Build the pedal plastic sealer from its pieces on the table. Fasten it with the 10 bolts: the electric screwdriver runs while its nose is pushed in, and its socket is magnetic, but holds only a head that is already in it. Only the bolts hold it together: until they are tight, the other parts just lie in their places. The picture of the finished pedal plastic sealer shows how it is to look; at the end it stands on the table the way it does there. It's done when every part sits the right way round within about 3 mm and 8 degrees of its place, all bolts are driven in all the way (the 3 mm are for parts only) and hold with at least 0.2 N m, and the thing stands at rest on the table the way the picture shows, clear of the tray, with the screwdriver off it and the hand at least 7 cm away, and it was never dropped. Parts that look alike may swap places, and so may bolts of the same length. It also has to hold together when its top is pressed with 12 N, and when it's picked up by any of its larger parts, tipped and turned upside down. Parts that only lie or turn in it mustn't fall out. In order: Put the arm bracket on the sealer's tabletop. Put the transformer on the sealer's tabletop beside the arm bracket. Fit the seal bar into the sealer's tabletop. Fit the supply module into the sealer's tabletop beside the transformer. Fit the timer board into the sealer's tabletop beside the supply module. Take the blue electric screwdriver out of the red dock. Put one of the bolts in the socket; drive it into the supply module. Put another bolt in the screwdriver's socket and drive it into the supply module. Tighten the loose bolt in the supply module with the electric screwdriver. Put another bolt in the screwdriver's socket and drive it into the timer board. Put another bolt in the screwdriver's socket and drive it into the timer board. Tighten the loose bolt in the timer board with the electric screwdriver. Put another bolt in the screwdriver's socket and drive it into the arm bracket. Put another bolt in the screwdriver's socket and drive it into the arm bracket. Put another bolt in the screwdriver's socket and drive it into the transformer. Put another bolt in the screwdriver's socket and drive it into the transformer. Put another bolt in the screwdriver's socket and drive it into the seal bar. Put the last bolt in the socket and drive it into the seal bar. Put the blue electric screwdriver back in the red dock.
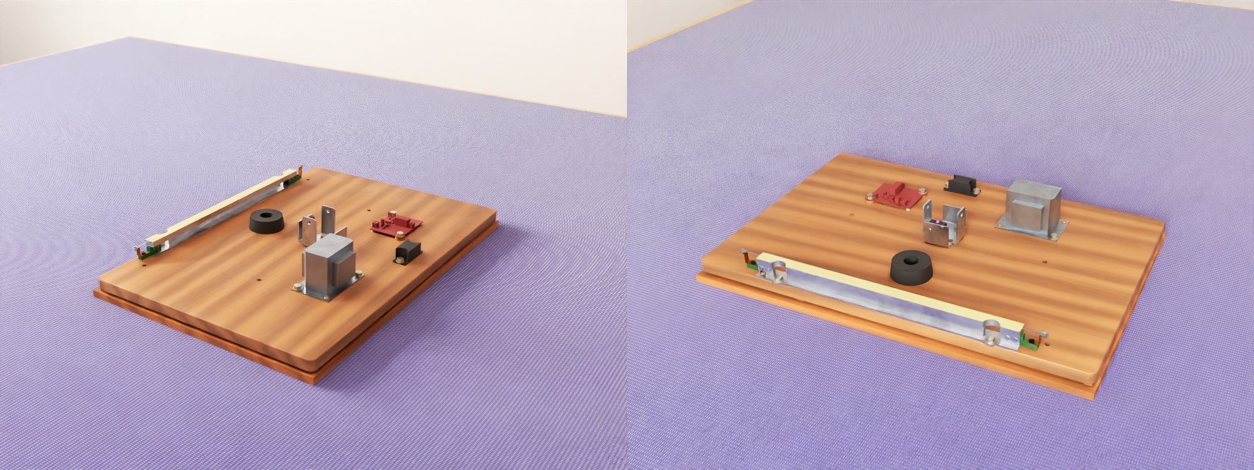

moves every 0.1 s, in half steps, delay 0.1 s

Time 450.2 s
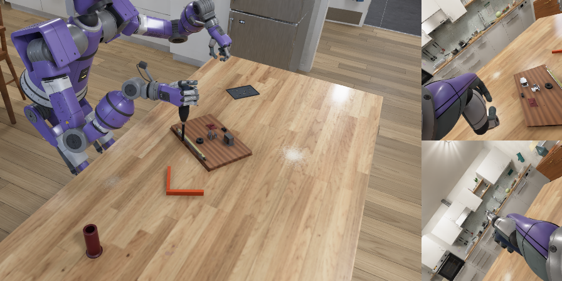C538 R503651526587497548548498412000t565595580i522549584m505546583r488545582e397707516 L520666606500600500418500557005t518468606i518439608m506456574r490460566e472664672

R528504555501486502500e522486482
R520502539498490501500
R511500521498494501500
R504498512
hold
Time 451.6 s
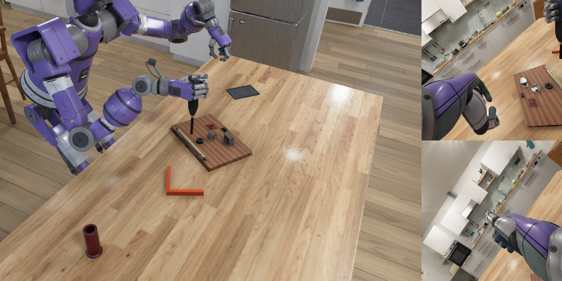C538 R507652535583497555555498416000t565595580i522549584m505546583r488545582e401706515 L520666606500600500418500557005t518468606i518439608m506456574r490460566e472664672

B498511500
B496517500
B495523501
B494528501
B494533501
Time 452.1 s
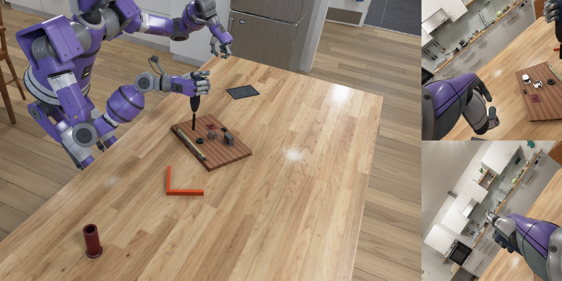C538 R510652545583497555555498417000t565595580i522549584m505546583r488545582e403706524 L522666616500600500418500557005t518468606i518439608m506456574r490460566e474664681

B493535501
B493537501
R498498501498500501500 B492537501
B493536501
R500498500 B493533501
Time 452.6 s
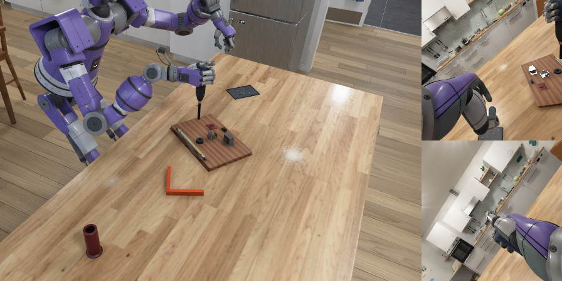C538 R514652564583497556555498417000t565595580i522549584m505546583r488545582e407706543 L526666635500600500418500557005t518468606i518439608m506456574r490460566e478664700

B494529500
B495525500
B496521500
B497514501
B498507501
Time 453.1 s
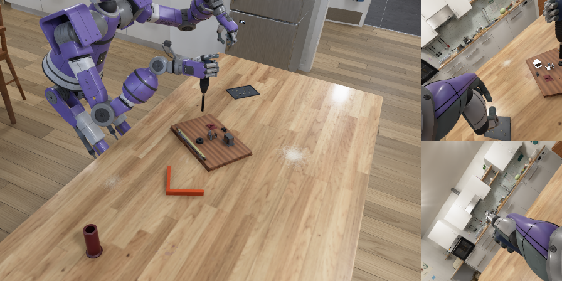C538 R517652577583497556556498417000t565595580i522549584m505546583r488545582e410706555 L529666648500600500418500557005t518468606i518439608m506456574r490460566e481664712

hold
hold
hold
hold
hold
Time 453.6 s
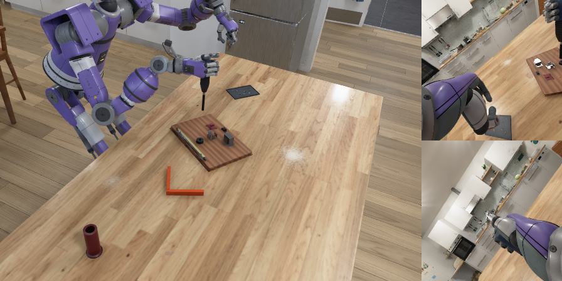C538 R517652577583497556556498417000t565595580i522549584m505546583r488545582e411706555 L529666648500600500418500557005t518468606i518439608m506456574r490460566e481664713

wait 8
Lt500499500i500501501
Lt500496495i499504507
Lt501491488i499508514
Lt502490479i499512514
Lt503492481i500507509
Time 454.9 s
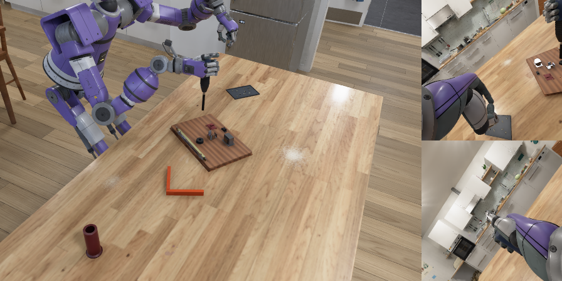C538 R517652577583497556556498417000t565595580i522549584m505546583r488545582e411706555 L529666648500600500418500557000t519459595i516444623m506456574r490460566e481664713

Lt502496487i501507502
hold
Lt500500497i500504499
hold
hold
hold
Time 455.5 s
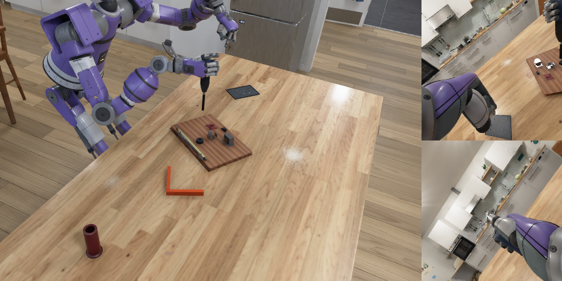C538 R517652577583497556556498417000t565595580i522549584m505546583r488545582e411706555 L529666648500600500418500557000t521456581i517452625m506456574r490460566e481664713

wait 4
L501506502
L502518508
L506536515
L509556522
L512574528
L514586531
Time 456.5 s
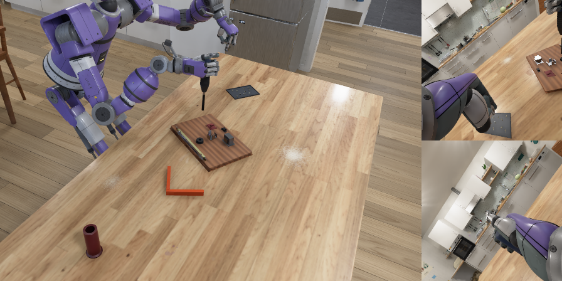C538 R517652577583497556556498417000t565595580i522549584m505546583r488545582e411706555 L530675651500600500418500557000t521456581i517452625m506456574r490460566e475668718

L516596535
L515600537
L515600537
L516602537
L517594534
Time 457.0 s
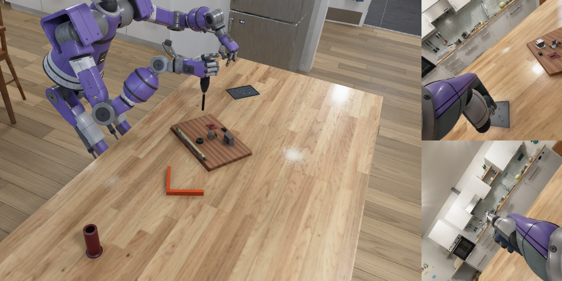C538 R517652577583497556556498417000t565595580i522549584m505546583r488545582e411706555 L534700660500600500418500557000t521456581i517452625m506456574r490460566e464673726

L515584528
L511564521
L507544514
L503522510
L500508504
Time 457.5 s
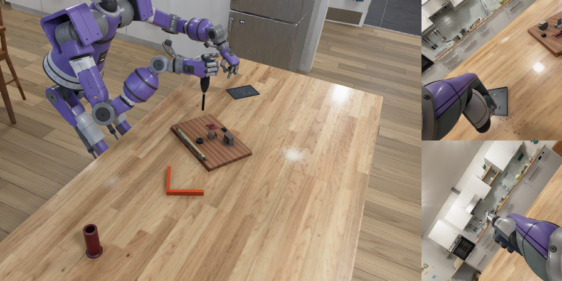C538 R517652577583497556556498417000t565595580i522549584m505546583r488545582e411706555 L538717666500600500418500557000t521456581i517452625m506456574r490460566e460677726

hold
hold
hold
hold
L500500500
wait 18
L500502500
L503510496
L505522493
L509538491
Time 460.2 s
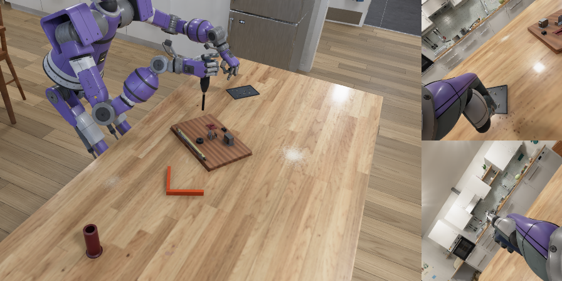C538 R517652577583497556556498417000t565595580i522549584m505546583r488545582e411706555 L538719666500600500418500557000t521456581i517452625m506456574r490460566e460678725

L511550490
L508550489
L507542492
L502530495
L497518499
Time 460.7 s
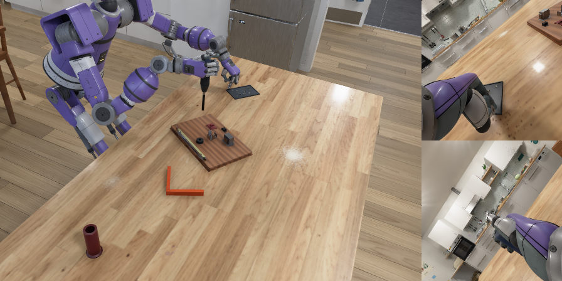C538 R517652577583497556556498417000t565595580i522549584m505546583r488545582e411706555 L540730664500600500418500557000t521456581i517452625m506456574r490460566e460684721

L489508501
L481504503
L471504504
L459506503
L450508503i501504499
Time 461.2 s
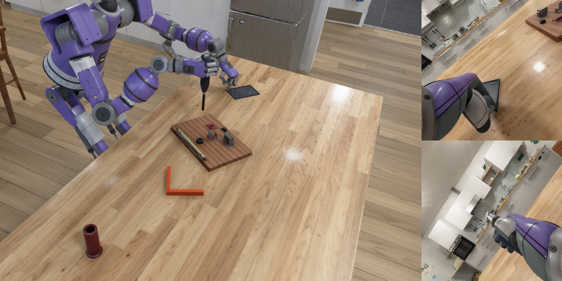C538 R517652577583497556556498417000t565595580i522549584m505546583r488545582e411706555 L537731665501600500418501557000t521456581i516446626m506456574r490460566e457683725

L444510500i502510497
L438512498i503516496
L436512497i503517496
L436512499i503518495
L436512501i504521494
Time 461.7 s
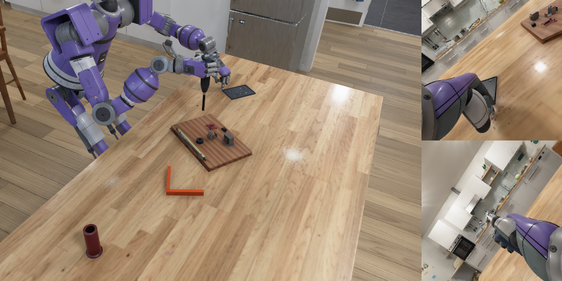C538 R517652577583497556556498417000t565595580i522549584m505546583r488545582e411706555 L526731665503600500417502556000t521456581i515437628m506456574r490460566e449680731

L437512503i504525493
L435512504i505530491
L436512506i505532490
L437512505i506534489
L445510503i505534488
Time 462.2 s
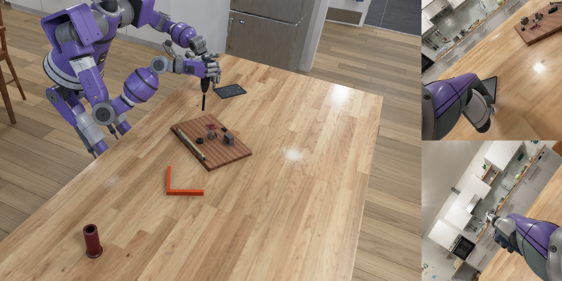C538 R517652577583497556556498417000t565595580i522549584m505546583r488545582e411706555 L514731667503600500417503556000t521456581i517436628m506456574r490460566e441677736

L458508501i503534487
L476498501i505529488
L489484501i504525488
L495464498i504520490
L506450499501502502500i500499500
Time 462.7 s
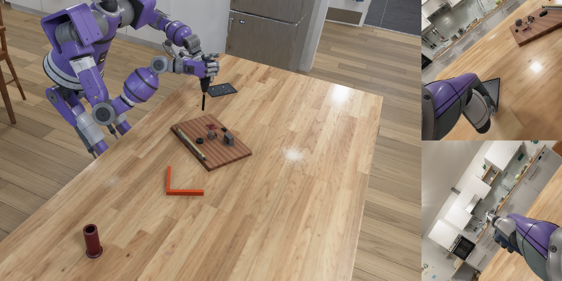C538 R517652577583497556556498417000t565595580i522549584m505546583r488545582e411706555 L508729667501600500418501557000t521457581i519464620m506456574r490460566e440674738

L534456496501508502500i499494503
L563466492501514502500i499493503
L588474493500518500500i499494503
L598482495500518500500e566510462
L606486493499520498500i499498501
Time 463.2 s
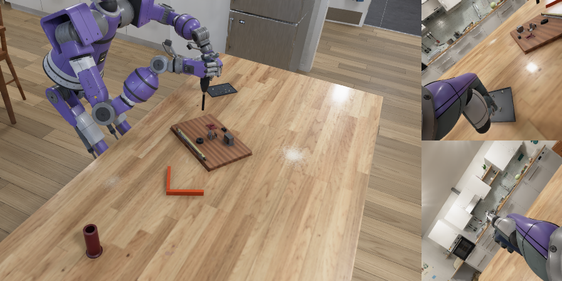C538 R517652577583497556556498417000t565595580i522549584m505546583r488545582e411706555 L522720666500600501424499565000t521456580i518456623m506456574r490460566e455669734

L605488489499522498500i499497501
L587488489499518498500
L563490492499514498500
L534494496
hold
